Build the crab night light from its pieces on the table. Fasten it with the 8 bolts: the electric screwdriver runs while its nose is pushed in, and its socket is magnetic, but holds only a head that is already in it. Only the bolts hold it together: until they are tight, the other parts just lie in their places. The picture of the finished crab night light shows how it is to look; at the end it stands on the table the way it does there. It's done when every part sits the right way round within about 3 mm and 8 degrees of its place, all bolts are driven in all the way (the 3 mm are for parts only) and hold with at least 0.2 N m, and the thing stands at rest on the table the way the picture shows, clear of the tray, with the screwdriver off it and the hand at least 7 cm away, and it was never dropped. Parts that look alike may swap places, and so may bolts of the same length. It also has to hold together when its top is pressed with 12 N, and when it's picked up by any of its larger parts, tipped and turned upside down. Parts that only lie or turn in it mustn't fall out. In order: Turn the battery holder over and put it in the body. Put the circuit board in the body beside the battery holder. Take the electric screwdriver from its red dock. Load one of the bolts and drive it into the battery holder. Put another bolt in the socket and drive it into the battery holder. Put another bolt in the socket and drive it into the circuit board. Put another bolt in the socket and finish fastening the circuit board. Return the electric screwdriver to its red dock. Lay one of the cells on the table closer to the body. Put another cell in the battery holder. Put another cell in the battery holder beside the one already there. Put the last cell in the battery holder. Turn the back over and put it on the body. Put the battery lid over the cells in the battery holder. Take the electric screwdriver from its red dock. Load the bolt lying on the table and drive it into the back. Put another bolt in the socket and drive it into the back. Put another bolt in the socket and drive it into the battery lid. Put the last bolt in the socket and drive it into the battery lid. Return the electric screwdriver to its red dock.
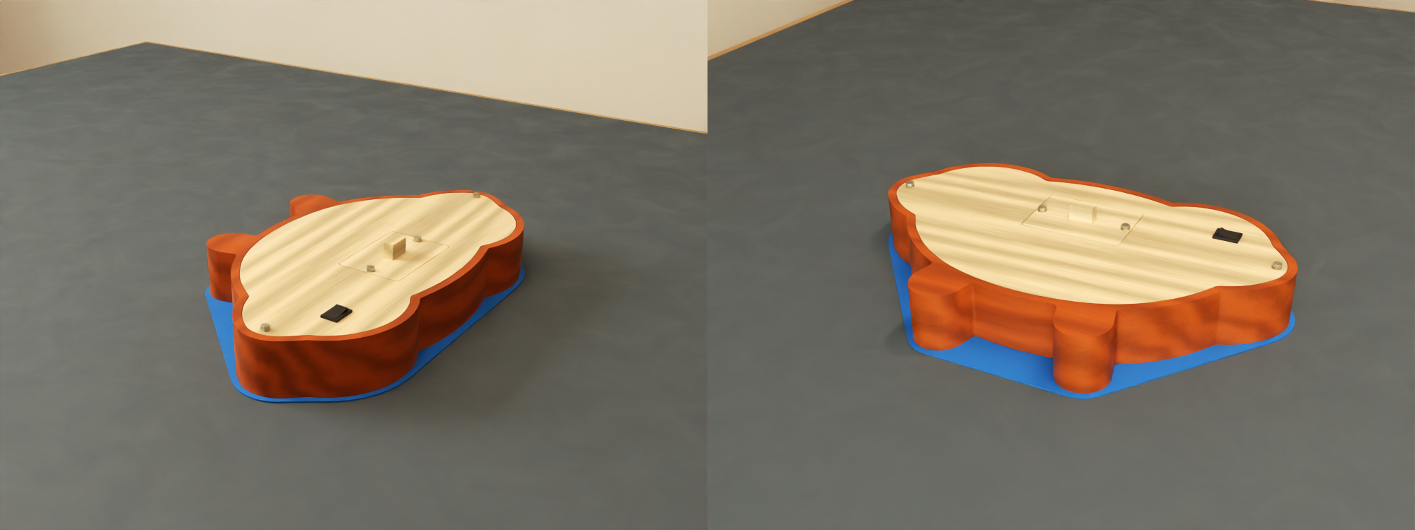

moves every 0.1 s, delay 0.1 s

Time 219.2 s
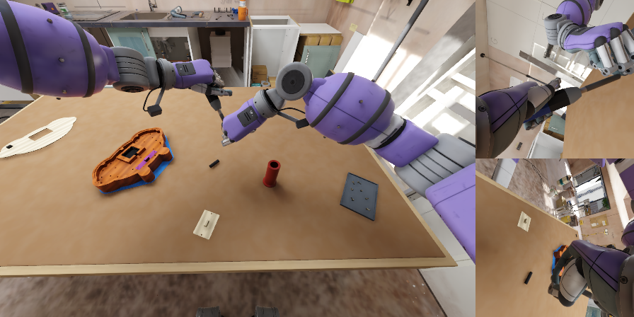C550 R496583338471583547420506441000t518539607i519551608m506545563r489544556e585555290 L483563369529574560412545487000t564403579i521455586m505461579r489466568e409505285 E500550

R499499501
Lm500500495
R500499499
R500500499 Li500501495r500498495
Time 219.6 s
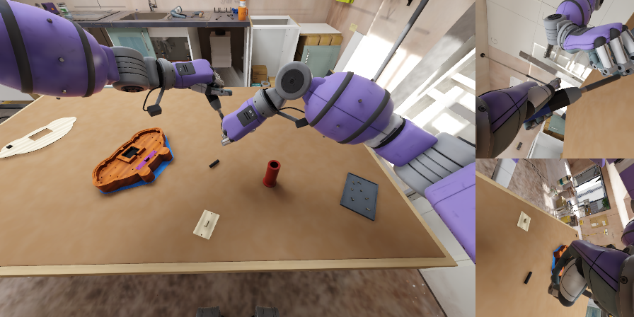C550 R496583339471583547420506441000t518539607i519551608m506545563r489544556e585554290 L483563369529575560412545487000t564403579i521455586m505461579r489466568e409505285 E500550

R500500500
hold
Lm500500495
hold
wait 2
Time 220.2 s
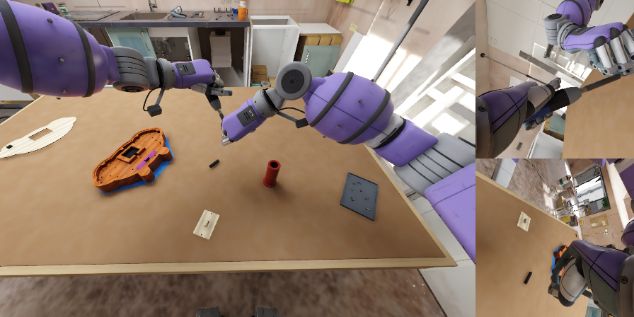C550 R496583339471583547420506441000t518539607i519551608m506545563r489544556e585555290 L483563369529575560412545487000t564403579i521455585m505461579r489466568e409505285 E500550

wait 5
R500500500501502498500i504484486
R499500500503505496500
R498499499505508494500
R498499499506509493500
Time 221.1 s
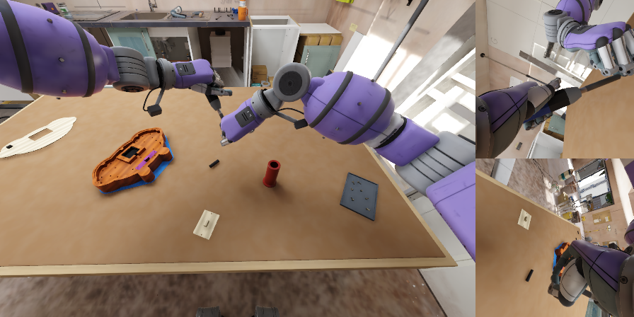C550 R496583339477583551417511445000t518539607i519551608m506545563r489544556e585554290 L483563369529575560412545487000t564403579i521455585m505461579r489466568e409505285 E500550

R499499499506508494500
R499499500505508494500 Li500501495
R500499501505509494500
R499500500505508493500
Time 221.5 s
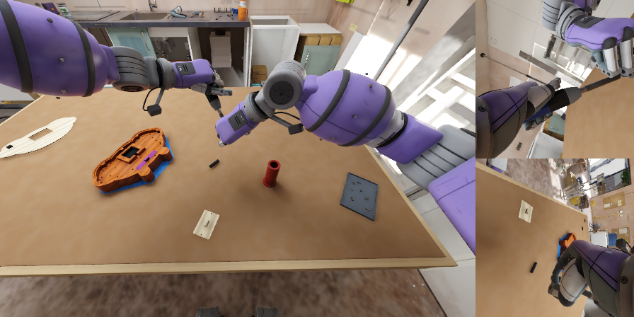C550 R496583339492580560412523458000t518539607i519551608m506545563r489544556e585551291 L483563369529575560412545487000t564403579i521456585m505461579r489466568e409505285 E500550

R499500500505508493500 Lm500500495
R499500500506509494500
R498500500506509494500
R498500499505508493500 Lr499498495
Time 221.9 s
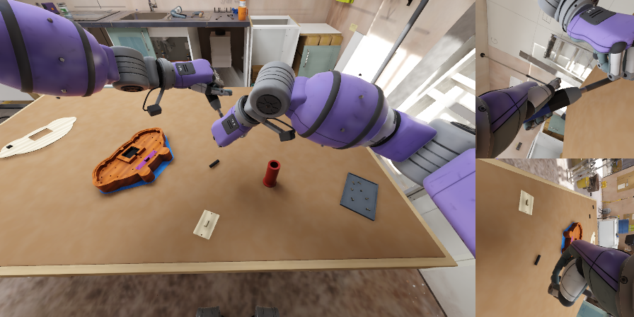C550 R497583339508574567410535472000t518539607i519551608m506545563r489544556e582550293 L483563369529575560412545487000t564403579i521456585m505461578r489466568e409505285 E500550

R499499499504506495500
R499499500502503498500 Lm500499494
Lr500498495
hold
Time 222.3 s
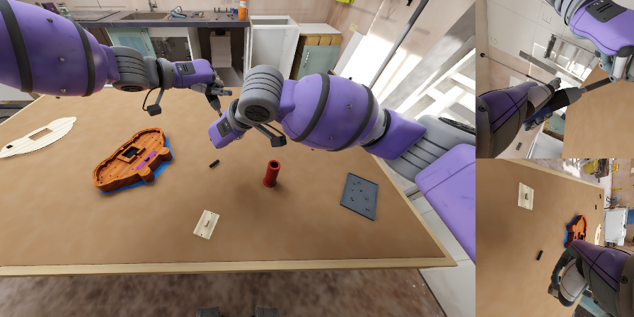C550 R497583339517570569411541480000t518539607i519551608m506545563r489544556e579549295 L483563369529575560412545487000t564403579i521456585m505461578r488467567e409504285 E500550

hold
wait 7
R500500500500501499500
R500500500502504497500
R500500500504507494500
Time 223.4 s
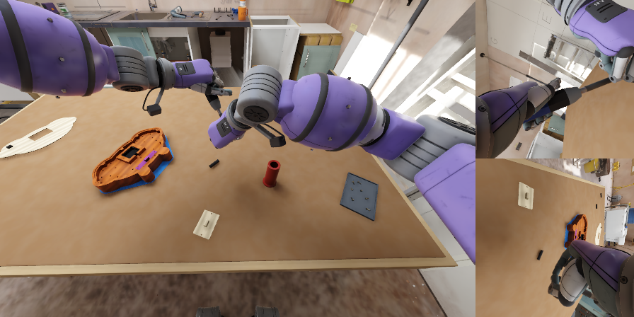C550 R497583339519570569411542482000t518539607i519551608m506545563r489544556e579549295 L483563369529575560412545487000t564403579i521456585m505461578r489467567e409504285 E500550

R499500500505508493500
R499500500506508493500
R499500500506508494500
R498500500505509494500
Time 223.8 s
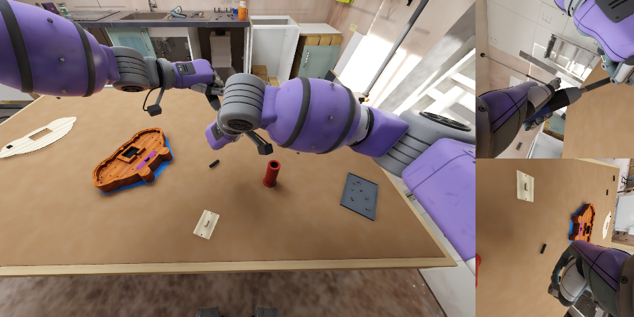C550 R497583340534561571414551496000t518539607i519551608m506545563r489544556e573548297 L483563369529575560412545487000t564403579i521456585m505461578r489467567e409505285 E500550

R498500499505509493500
R497500499505509493500
R498500500505508494500
R499500501506508494500
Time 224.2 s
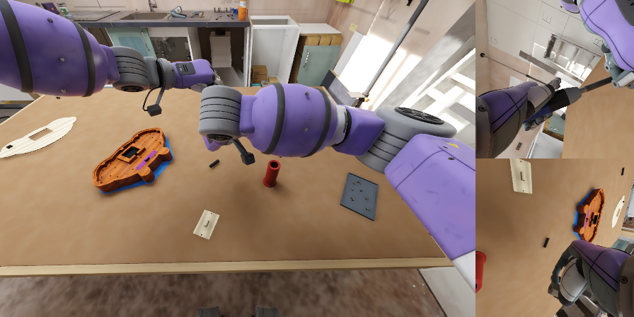C550 R497583339548552570420559511000t518539607i519551608m506545563r489544556e566548299 L483563369529575560412545487000t564403579i521456585m505461578r489467567e409505285 E500550

R500500501506509493500
R500500501505508494500
R499500500503504496500
hold
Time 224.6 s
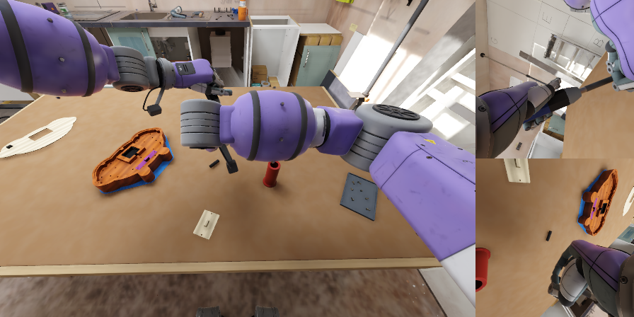C550 R497583340560542568427564525000t518539607i519551608m506545563r489544556e559547301 L483563369529575560412545487000t564403579i521456585m505461578r489467567e409505285 E500550

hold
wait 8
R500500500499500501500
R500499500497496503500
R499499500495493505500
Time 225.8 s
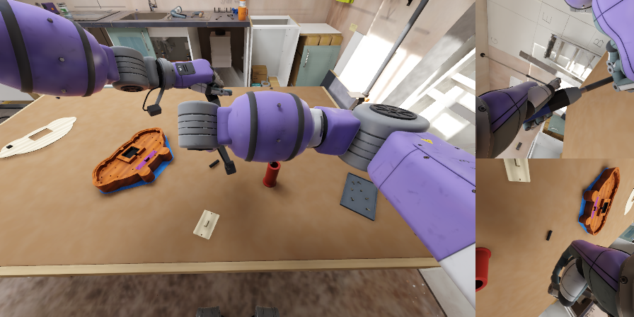C550 R497582340561542568428564525000t518539607i519551608m506545563r489544556e558547301 L483563369529575560412545487000t564403579i521456585m505461578r489467567e409505285 E500550

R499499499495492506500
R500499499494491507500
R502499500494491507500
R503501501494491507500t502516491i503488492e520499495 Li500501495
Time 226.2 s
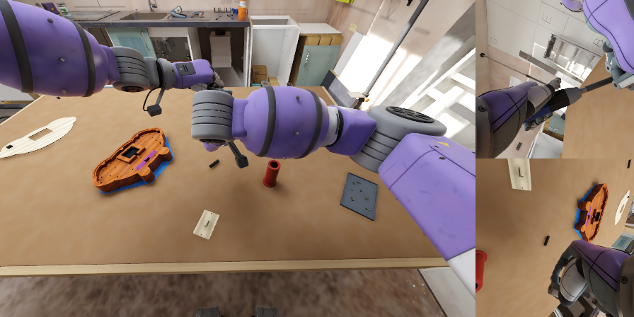C550 R497582339549552570420559512000t518540606i520549607m506545563r489544556e564548300 L483563369529575560412545487000t564404579i521456585m505461578r489467567e409505285 E500550

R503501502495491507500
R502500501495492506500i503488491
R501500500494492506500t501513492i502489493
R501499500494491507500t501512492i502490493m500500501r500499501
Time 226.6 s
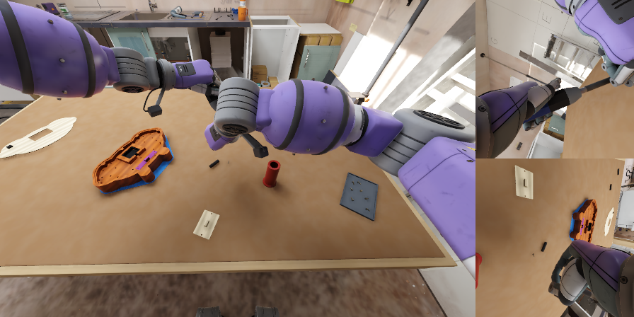C550 R497583340534561571414551496000t518541606i519550607m506545563r489544556e572548297 L483563369529575560412545487000t564404579i521456585m505462578r489467567e408505285 E500550

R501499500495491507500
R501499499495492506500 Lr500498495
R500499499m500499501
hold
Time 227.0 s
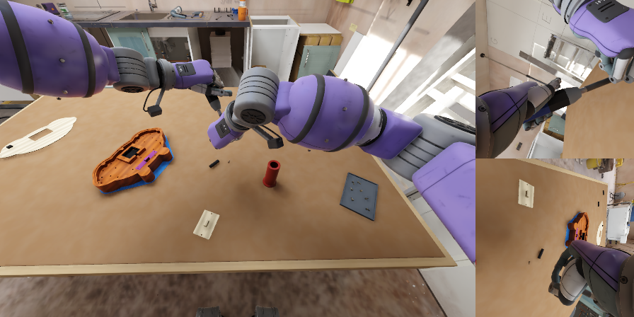C550 R497583339519570569411542481000t518541606i520550607m506545564r489543557e578549295 L483563369529575560412545487000t564404579i521456585m505462578r489467567e408505285 E500550

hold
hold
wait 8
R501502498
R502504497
